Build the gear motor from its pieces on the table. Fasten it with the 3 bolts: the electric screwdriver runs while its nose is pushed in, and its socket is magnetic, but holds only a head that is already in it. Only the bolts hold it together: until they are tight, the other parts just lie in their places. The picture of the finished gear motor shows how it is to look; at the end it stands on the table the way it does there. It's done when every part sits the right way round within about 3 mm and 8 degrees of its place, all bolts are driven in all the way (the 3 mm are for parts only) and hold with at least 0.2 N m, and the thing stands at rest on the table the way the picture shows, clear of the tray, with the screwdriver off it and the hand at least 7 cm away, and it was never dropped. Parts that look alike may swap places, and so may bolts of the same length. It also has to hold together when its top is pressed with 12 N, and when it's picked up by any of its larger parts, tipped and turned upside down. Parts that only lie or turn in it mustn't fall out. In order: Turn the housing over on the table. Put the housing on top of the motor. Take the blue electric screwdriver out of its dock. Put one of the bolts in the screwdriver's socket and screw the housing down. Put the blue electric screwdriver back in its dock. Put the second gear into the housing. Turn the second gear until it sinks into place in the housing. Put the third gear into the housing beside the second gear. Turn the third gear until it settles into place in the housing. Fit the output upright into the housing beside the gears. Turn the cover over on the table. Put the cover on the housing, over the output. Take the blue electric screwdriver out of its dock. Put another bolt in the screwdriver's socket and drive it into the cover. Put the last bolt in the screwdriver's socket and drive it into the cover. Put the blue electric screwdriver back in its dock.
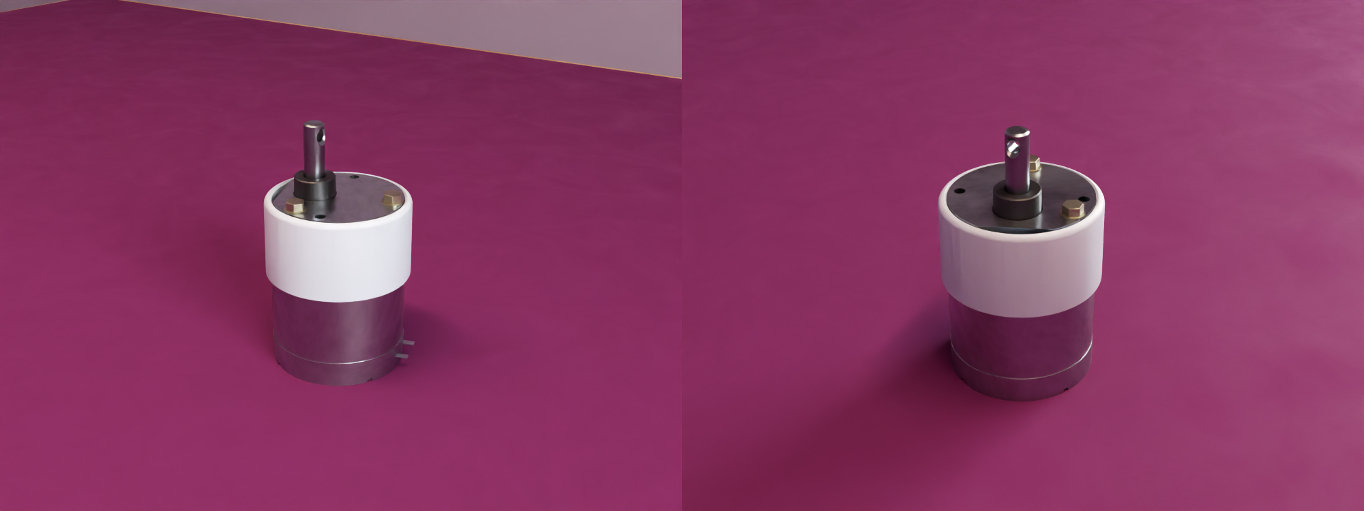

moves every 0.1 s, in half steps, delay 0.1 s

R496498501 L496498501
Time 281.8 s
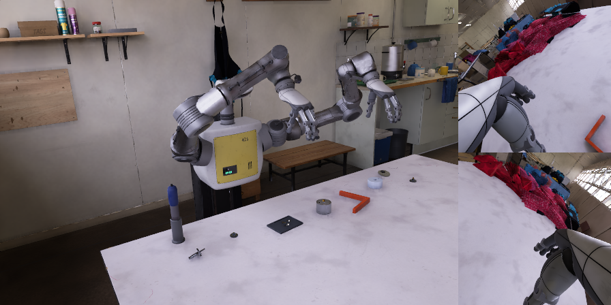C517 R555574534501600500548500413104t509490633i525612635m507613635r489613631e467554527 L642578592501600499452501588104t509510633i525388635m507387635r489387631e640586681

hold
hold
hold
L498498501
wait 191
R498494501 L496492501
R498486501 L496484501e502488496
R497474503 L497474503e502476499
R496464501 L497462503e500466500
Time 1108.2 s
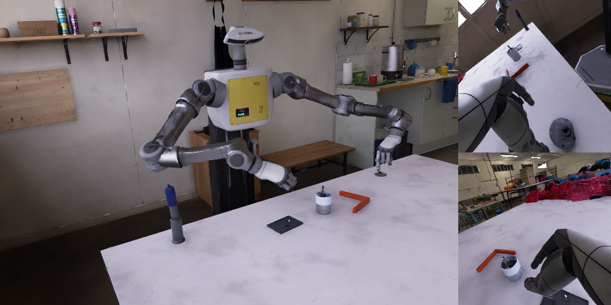C517 R545627558547571552574499433009t516533634i516568635m507547580r489543571e419597581 L675651651499600499575501566051t511496634i516405635m507453580r489457571e650592737

R408452471475490523500 L501506517499454498500t502490492i500505495
R409454470473492521500 L501506517499454498500t503490490i500505495
R409454473473492521500 L501508517499454498500t502490493i500508494
R410454475473492521500 L504510517499454498500t502490496i501509496
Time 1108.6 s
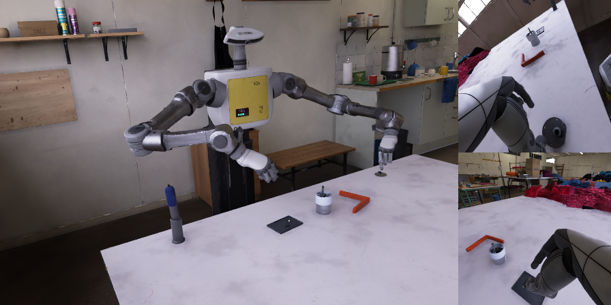C517 R526618551533586540578499437009t516533634i516568635m507547580r489543571e407580580 L675653654499600499549501587034t514484626i516414628m507453580r489457571e646593748

R413454475473492521500 L504508517499454498500i501510498
R412456473473492521500 L501508517500454500500i501506499
R412456473473492521500 L501506514500454500500t500498500i500505500
R410456475475492520500 L501506514499454498500t500497500i500504500
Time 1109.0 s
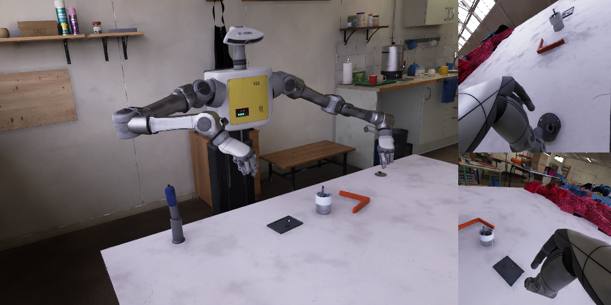C517 R508609544518596523581499442009t516533634i516568635m507547580r489543571e397564584 L676655658500600499517501598019t516475622i517425624m507453580r489457571e641594756

R417458477475492517500 L503506516499456498500t500498500
R428464481477494516500 L501508514499462498500t500496500
R447472486483496514500 L502506512502472499500t500498500i500503499
R464480490489496509500 L501504507502480499500t500493498i501508497m500500498r500500498
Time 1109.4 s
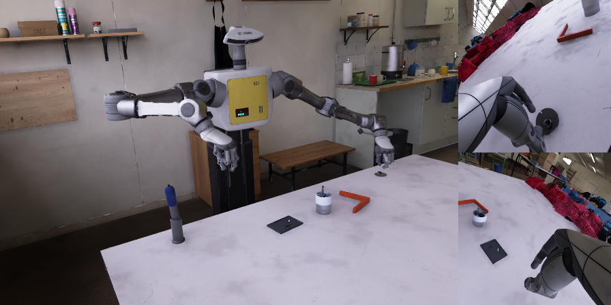C517 R490601538505600506584499446009t516533634i516568635m507547580r489543571e389549592 L677656660500600498486502599015t516472622i518429624m507453580r489457571e634598762

R481490495 L501502504t501489497i502512495m500500496r500500497
R492496499498500501500 L500500503499496498500t500499500i500498501m500500501r500500501
Lr500500502
L498498501500500500500m500500502r500500502
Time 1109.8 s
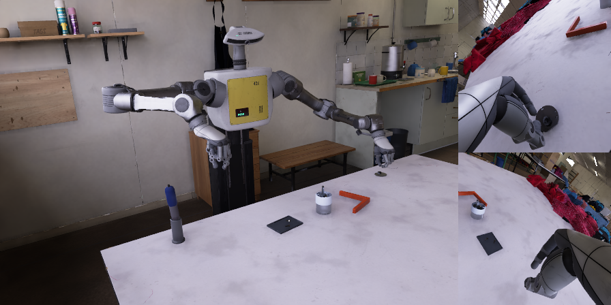C517 R485599537501600501585500447009t516533634i516568635m507547580r489543571e387544594 L677657661501600499477501597002t517464620i519437620m507453577r489457569e632601763

Lm500499501
L498500501
hold
hold
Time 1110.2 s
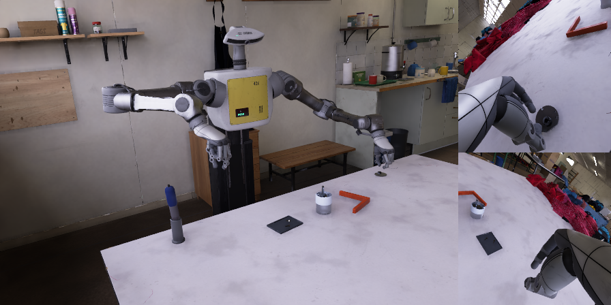C517 R485599537501600501585500447009t516533634i516568635m507547580r489543571e387544594 L677657661501600499477501597012t517469622i518429624m507453580r489457571e632601762

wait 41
L497502503
L493508501500502500500
L490514500500506500500
L487520497500508500500
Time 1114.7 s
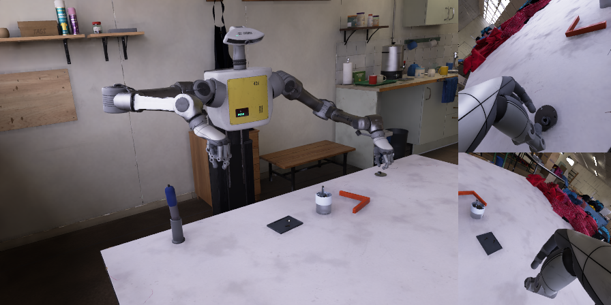C517 R485599537501600501585500447009t516533634i516568635m507547580r489543571e387544594 L677658661501600499478501597012t516469622i518429624m507453580r489457571e632601763

L489522499
L493520501500502500500
L498514501
L500508500
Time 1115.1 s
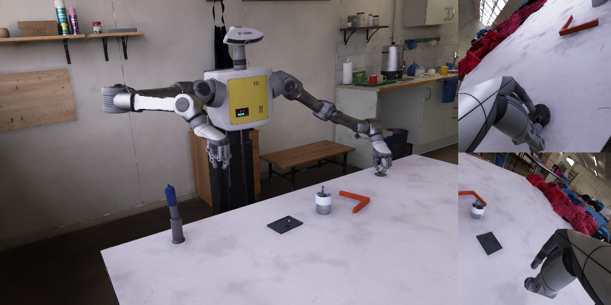C517 R485599537501600501585500447009t516533634i516568635m507547580r489543571e387544594 L675663661500600499481501598012t516469622i518429624m507453580r489457571e631603762

L500504500
hold
hold
Lt500499500i500502500
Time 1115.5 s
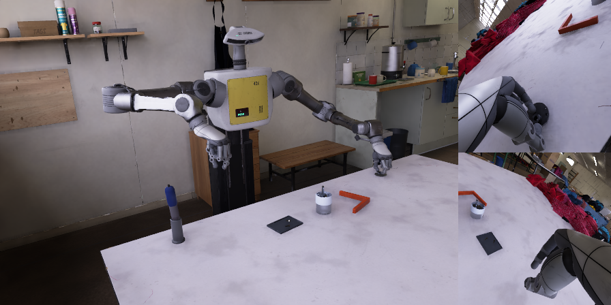C517 R485599537501600501585500447009t516533634i516568635m507547580r489543571e387544594 L675664660501600499481501598012t516469622i518429624m507453580r489457571e631604761

Lt500496500i500505500
hold
Lt500498500i500502499
Lt500495499i501505498m500500498r500500498
Lt500492498i501508497m500500496r500500497
Lt501492498i502508497r500500497
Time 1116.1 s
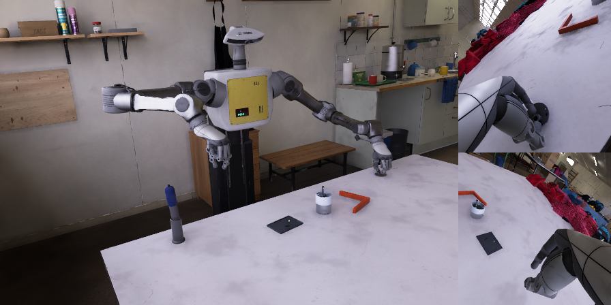C517 R485599537501600501585500447009t516533634i516568635m507547580r489543571e387544594 L675664660501600499481501598006t517465622i518434623m507453580r489457571e631604761

Lt500496499i500504499m500500497r500500497
Lt500497499i500502499m500500497r500500497
Lt500497499m500500497r500500497
Lt500497499m500500497r500499498
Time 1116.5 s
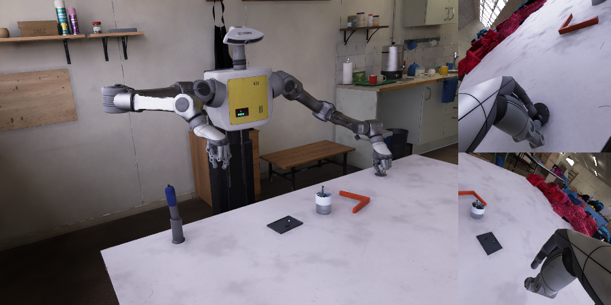C517 R485599537501600501585500447009t516533634i516568635m507547580r489543571e387544594 L675664660501600499481501598003t517464622i519437622m507453576r489457567e631604761

Li500502500
L498498501
hold
L500496503t500496499i500503499
Lt500496499
L498494501t500496499
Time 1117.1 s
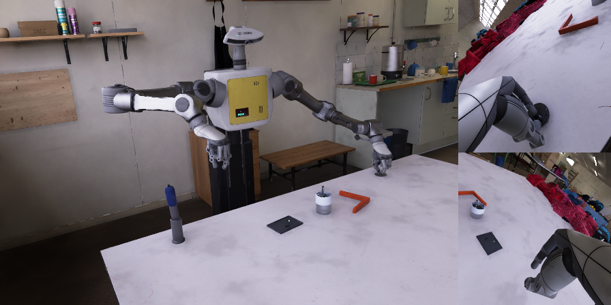C517 R485599537501600501585500447009t516533634i516568635m507547580r489543571e387544594 L675663660501600499481501598002t517463622i519437623m507453573r489456565e631603762

L498492501t500495499i501504499r500499499
L498490501t500495499i501505498m500500499
L498480501t500494498i501507497m500500498r500499498
L498470501t500493498i501508497m500499497r500499498
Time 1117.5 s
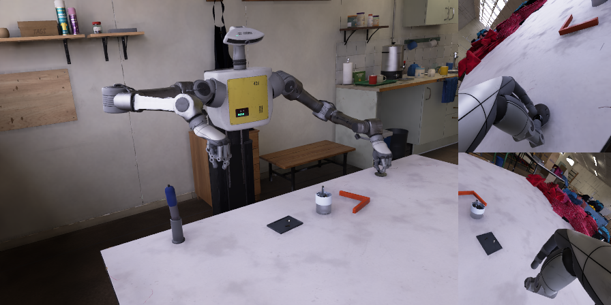C517 R485599537501600501585500447009t516533634i516568635m507547580r489543571e387544594 L675662661501600499481501598002t518462622i519436624m507453572r489455564e631603762

L498468501t500492497i501509496r500499497
L498476501t501492497i502509496m500499498
L498486501t501491497m500500498
Lt501492498r500500499
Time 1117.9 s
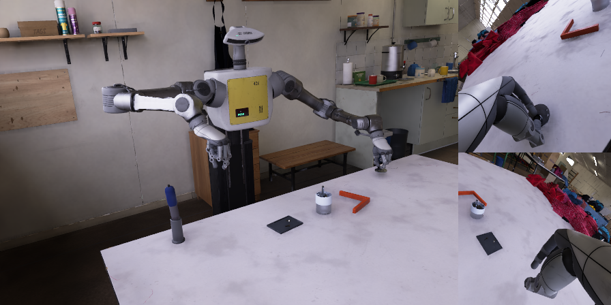C517 R485599537501600501585500447009t516533634i516568635m507547580r489543571e387544594 L675657661501600499481501598002t518462622i519437624m507452569r489454561e632600763

Lt500492497
Lt500492497
Lt500492497
Lt500492497
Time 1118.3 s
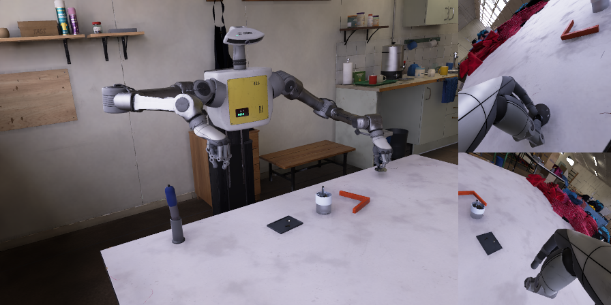C517 R485599537501600501585500447009t516533634i516568635m507547580r489543571e387544594 L675657661500600499481501598002t518462622i519436624m507452568r489454560e632600763

Lt500492497
Lt500492497
Lt500492497i501510495
Lt500492497
Lt500492497
Lt501492497
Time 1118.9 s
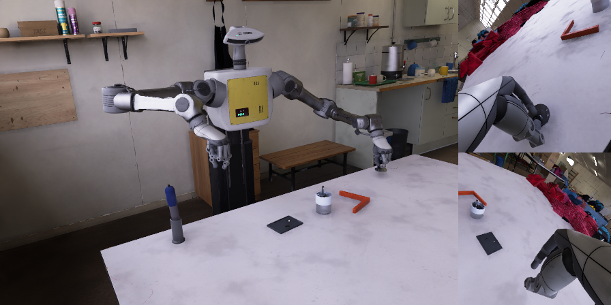C517 R485599537501600501585500447009t516533634i516568635m507547580r489543571e387544594 L675657661501600499481501598002t518462622i519437624m507452568r489454560e632600763

Lt501492497
Lt501492497
Lt501492497
Lt501492497
Lt501492497
Lt501492497
Lt501492497
Lt501492497
Lt501492497
Lt501492497
Lt501492497
Lt501492497
Lt500492497
Lt500492497
Lt500492497
Lt500492497
Lt500492497
Lt500492497
Lt500492497
Lt500492497
Lt500492497
Lt500492497
Lt500492497
Lt500492498
R504500502500498500500 L498494501t500492498
R511504501499494498500 L496486498t500492497
R526512500496488495500 L491474495t501491497
R544522501495480491500 L487460490500502500500t501491496
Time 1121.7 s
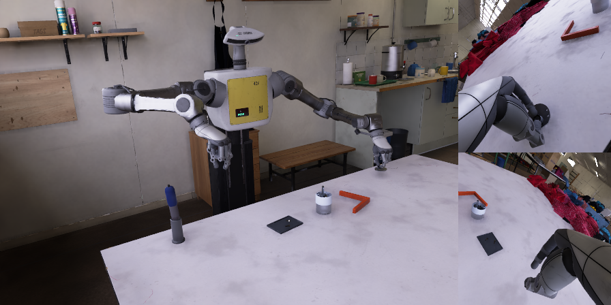C517 R487599537501600501586500449009t516533634i516568635m507547580r489543571e388546593 L675656660500600499481501598002t517463623i519437624m507452568r489454560e633599763

R564530500496472488500 L482444487t501491497
R580534500494466487500 L478432482t501491497
R591538501495464484500 L475428479498502501500t501491497
R592540500493462482500 L475432479t501491497
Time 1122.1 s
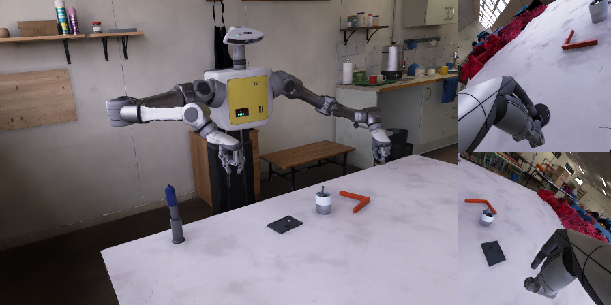C517 R500605536508600499594492466009t516533634i516568635m507547580r489543571e394557586 L671645657501600499482501598002t517463623i519437624m507452568r489454560e635595763

R592542500495462481500 L470442475t501491497
R593542497496460483500 L464452468t501491497
R594544496499462483500 L455468459500502500500t501491497
R593542494501462482500 L448484455t501491497
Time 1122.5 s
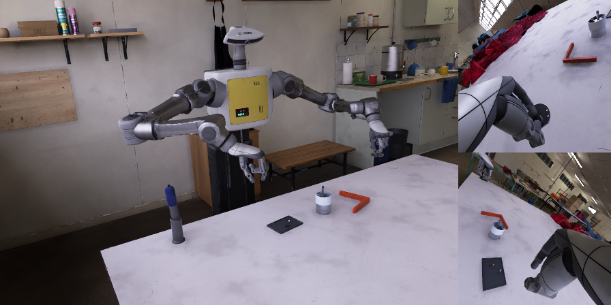C517 R520614536520598500598480493009t516533634i516568635m507547580r489543571e407573578 L665633652500600498483502599002t517463623i519437624m507452568r489454560e639592761

R590542494501462482500 L443494451498502501500t501491497
R589540495501462482500 L441496450t501491497
R589538495502462483500 L440494448497502500500t501491497
R590538494503462482500 L440496448497502500500t501491497
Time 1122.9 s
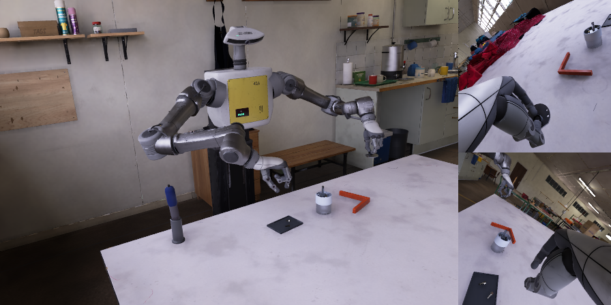C517 R540623535531595508593468520009t516533634i516568635m507547580r489543571e427586571 L654631641500600498484502599002t517463623i519437624m507452568r489454560e641596753

R586536495505464483500 L440496448t501491496
R577532497504468486500 L442496447498502501500t501491496
R560524498502474490500 L439496446t501491497e500540430
R538514500502482493500 L440496448497502500500t500491497
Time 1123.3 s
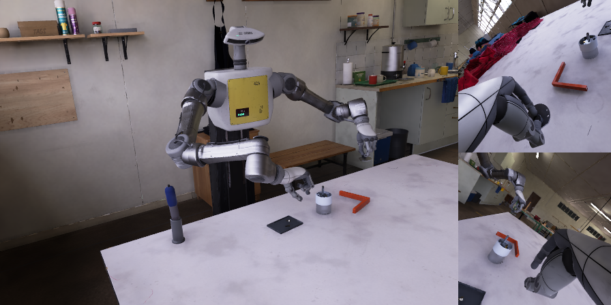C517 R558631535538590521580456541009t516533634i516568635m507547580r489543571e453593567 L642631630500600498485502599002t517463623i519437624m507452568r489454560e643602742

R520506499500490497500 L440496448497502500500t500491497
L437496448t501491497
L437496448500502500500t501491497
L439496449t501491497
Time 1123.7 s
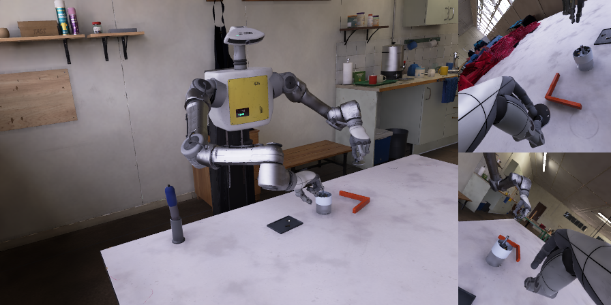C517 R565633535539588526574453548009t516533634i516568635m507547580r489543571e464593567 L631631619500600497486503599002t517463623i519437624m507452568r489454560e642610728

L440496448498502501500t501491497
L442496447t501491497
L442496447497502500500t501491497
L440496448t501491497
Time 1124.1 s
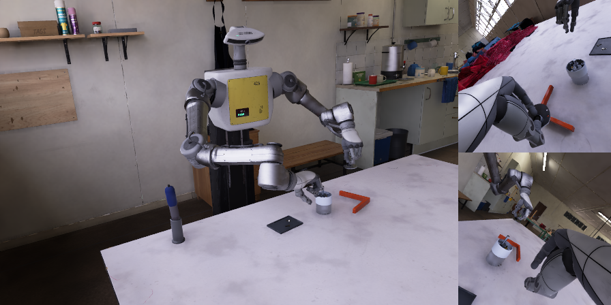C517 R564633535539589526575454548009t516533634i516568635m507547580r489543571e464593567 L618631608500600496487504599002t517463623i519437624m507452568r489454560e640616712

L439496449499502498500t501491497
L440496451498502501500t501491497
L445496454498502501500t501491497
L449494456t501491497
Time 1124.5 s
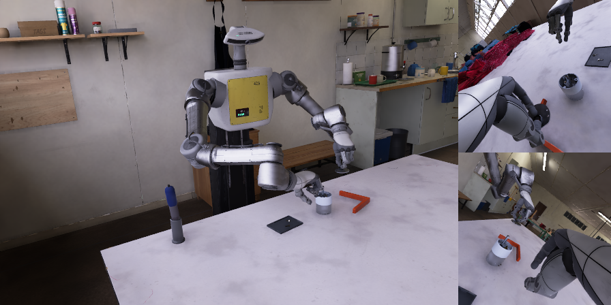C517 R564633534539589526575454548009t516533634i516568635m507547580r489543571e464593567 L606630597500600496488504599002t517463623i519437624m507452568r489454560e635620697

L453494458t501491496
L456496461499502498500t501491496
L459496461t501491497
L460496463498502501500t500491497
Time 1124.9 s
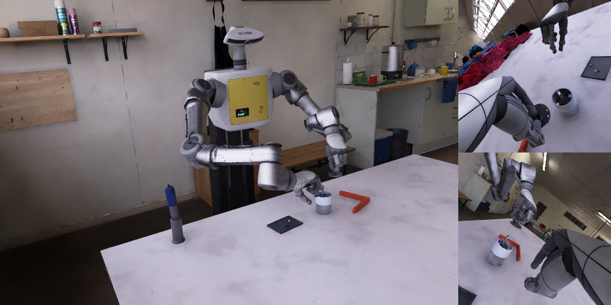C517 R564633534539589526575454548009t516533634i516568635m507547580r489543571e464593567 L597630588500600496489504599002t517463623i519437624m507452568r489454560e630621685

L458496464t500491497
L458496464t500491497
L461500467t500491497
L467506472497502500500t500491497
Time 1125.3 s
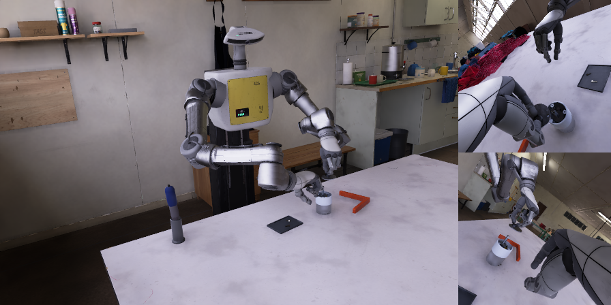C517 R564633534539589526575454548009t516533634i516568635m507547580r489543571e464593567 L588630579500600495490505599002t517463623i519437624m507452568r489454560e625622675

L477512480t500491497
L486516488t500491497
L492516496t500491497
L498512501t500491496
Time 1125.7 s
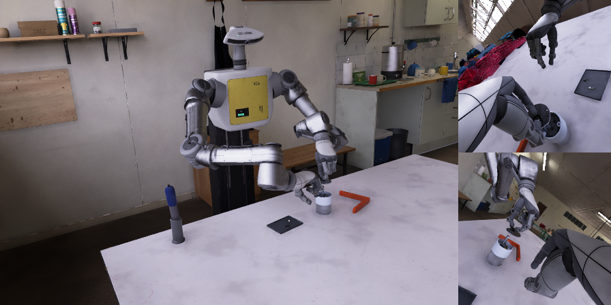C517 R564633534539589526575454548009t516533634i516568635m507547580r489543571e464593567 L583632574500600495491505599002t517463623i519437624m507452568r489454560e621622671

L500506503500500500500t500491496
Lt500491497
Lt500491497
Lt500491497
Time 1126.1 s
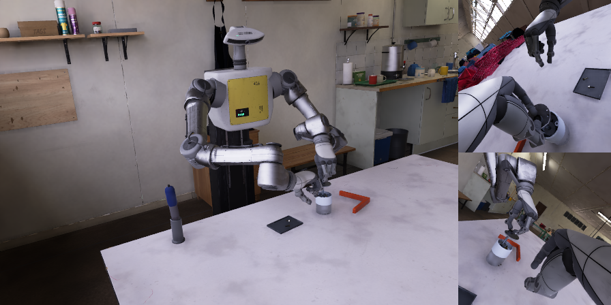C517 R564633534539589526575454548009t516533634i516568635m507547580r489543571e463593567 L583634574500600495491505599002t517463623i519437624m507452568r489454560e620623671

Lt500491497
Lt500491497
Lt500491497
Lt500491497
Lt500491497
Lt500491496
Lt500491496
Lt500491496
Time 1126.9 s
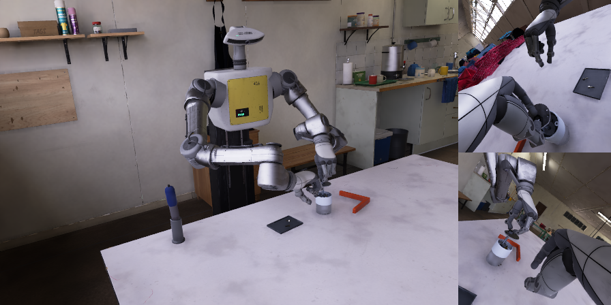C517 R564633534539589526575454548009t516533634i516568635m507547580r489543571e464593567 L583634574500600495491505599002t517463623i519437624m507452568r489454560e620623671

Lt500491497i502509496
Lt500491497
Lt500491497
Lt500491497
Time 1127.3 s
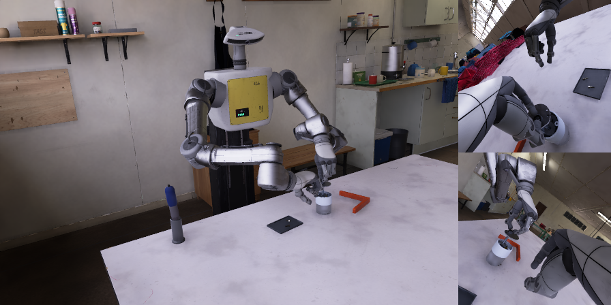C517 R564633534539589526575454548009t516533634i516568635m507547580r489543571e464593567 L583634574500600495491505599002t517463623i519437624m507452568r489454560e620623671

Lt500491496
Lt500491496
Lt500491496
Lt500491497
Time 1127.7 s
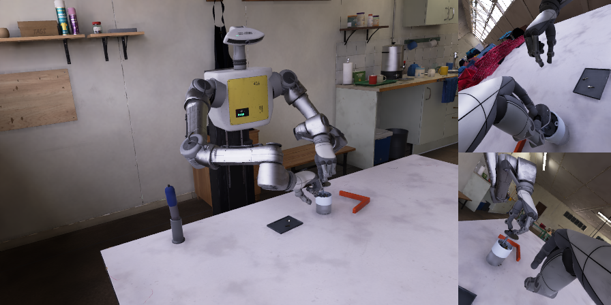C517 R564633534539589526575454548009t516533634i516568635m507547580r489543571e464593567 L583634574500600495491505599002t517463622i519437624m507452568r489454560e620623671

Lt500491497i501509495
Lt500491497
Lt500491497
Lt500491497
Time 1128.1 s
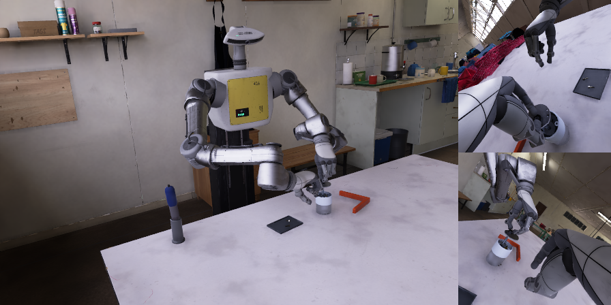C517 R564633534539589526575454548009t516533634i516568635m507547580r489543571e464593567 L583634574500600495491505599002t517463622i519437624m507452568r489454560e620623671

Lt500491497
Lt500491497
Lt500491497
Lt500491497
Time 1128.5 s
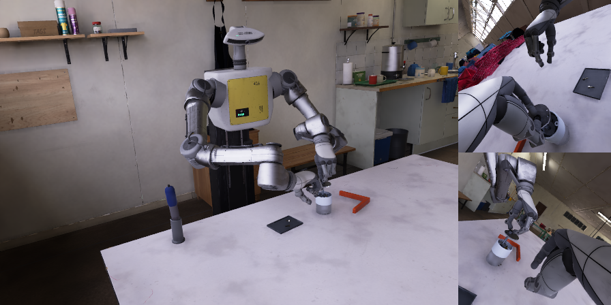C517 R564633534539589526575454548009t516533634i516568635m507547580r489543571e464593567 L583634574500600495491505599002t517463623i519437624m507452568r489454560e620623671

Lt500491497
Lt500491497
Lt500491497
Lt500491497
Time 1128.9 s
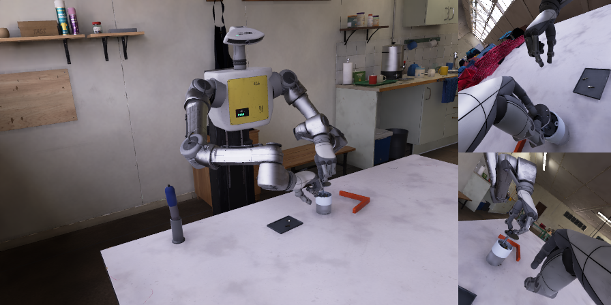C517 R564633534539589526575454548009t516533634i516568635m507547580r489543571e464593567 L583634574500600495491505599002t517463623i519437624m507452568r489454560e620623671

Lt500491496
Lt500491496
Lt500491496
Lt500491497
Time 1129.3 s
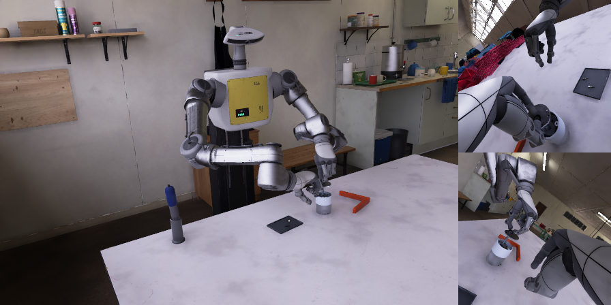C517 R564633534539589526575454548009t516533634i516568635m507547580r489543571e464593567 L583634574500600495491505599002t517463622i519437624m507452568r489454560e620623671

Lt500491497
Lt500491497
Lt500491497
Lt500491497
Lt500491497
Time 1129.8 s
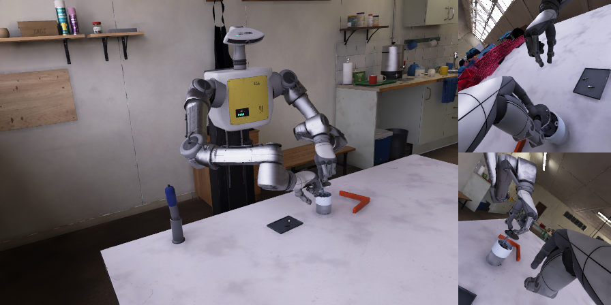C517 R564633534539589526575454548009t516533634i516568635m507547580r489543571e464593567 L583634574500600495491505599002t517463622i519437624m507452568r489454560e620623671

Lt500491497
Lt500491497
Lt500491497
Lt500491497
Lt500491497
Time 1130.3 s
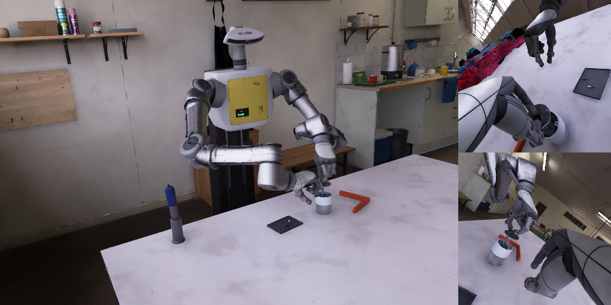C517 R564633534539589526575454548009t516533634i516568635m507547580r489543571e464593567 L583634574500600495491505599002t517463623i519437624m507452568r489454560e620623671

Lt500491497
Lt500491497
Lt500491497
Lt500491497
Lt500491497
Lt500491496
L501498502t500491496
L501500502500500503500t500491496
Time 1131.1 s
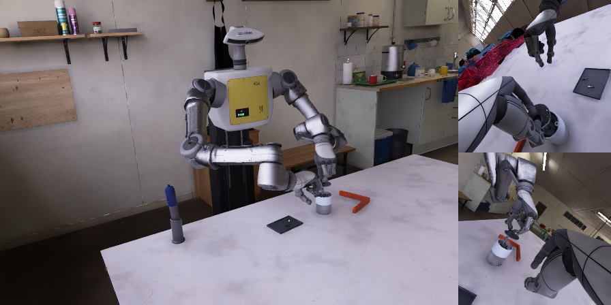C517 R564633534539589526575454548009t516533634i516568635m507547580r489543571e464593567 L583634574500600495491505599002t517463623i519437624m507452568r489454560e620623671

L503504503499500506500t500491497
L503506503498502507500t500491497
L504504502t500491497
Lt500491497
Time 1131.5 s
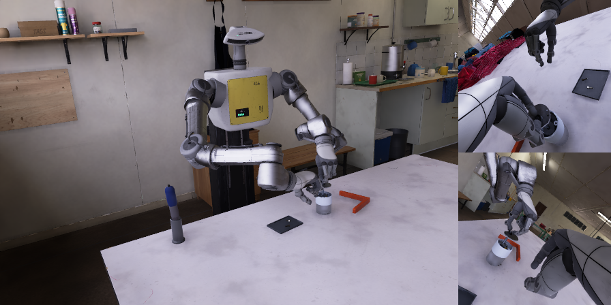C517 R564633534539589526575454548009t516533634i516568635m507547580r489543571e464593567 L583635574496600494491506599002t517463623i519437624m507452568r489454560e621624673

R500498503 Lt500491497
Lt500491497
Lt500491497
Lt500491497
Lt500491497
Lt500491497
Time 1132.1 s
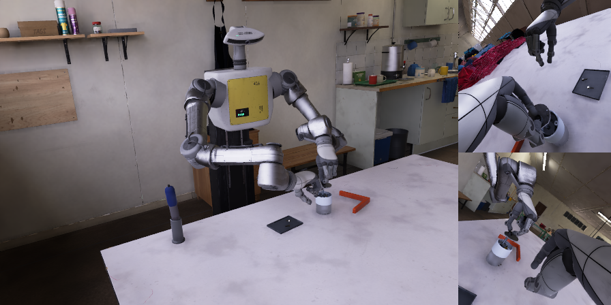C517 R564633534539589526575454548009t516533634i516568635m507547580r489543571e464593567 L583635574496600494491506599002t517463623i519437624m507452568r489454560e621624673

Lt500491497
Lt500491497
Lt500491497
Lt500491497
Lt500491496
Lt500491496
Lt500491496
Lt500491497
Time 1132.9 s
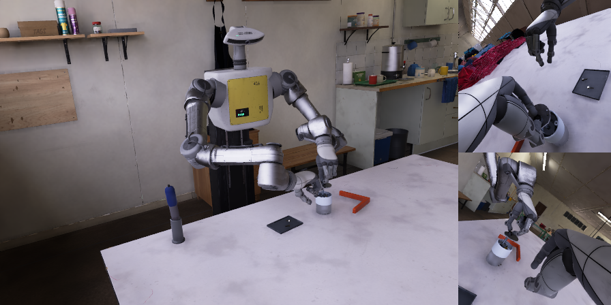C517 R564633534539589526575454548009t516533634i516568635m507547580r489543571e464593567 L583635574496600494491506599002t517463623i519437624m507452568r489454560e621624673

Lt500491497
Lt500491497
Lt500491497
Lt500491497
Lt500491497
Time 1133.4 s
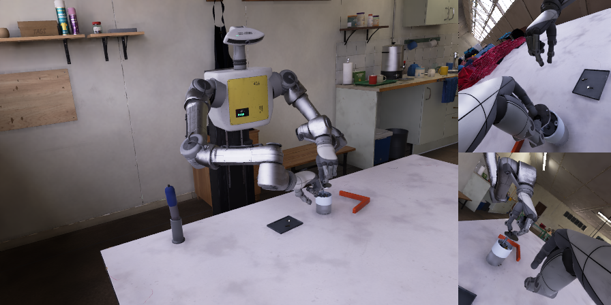C517 R564633534539589526575454548009t516533634i516568635m507547580r489543571e464593567 L583635574496600494491506599002t517463623i519437624m507452568r489454560e621624673

Lt500491497
Lt500491497
Lt500491497
Lt500491497
Lt500491497
Lt500491497
Lt500491496
Lt500491496
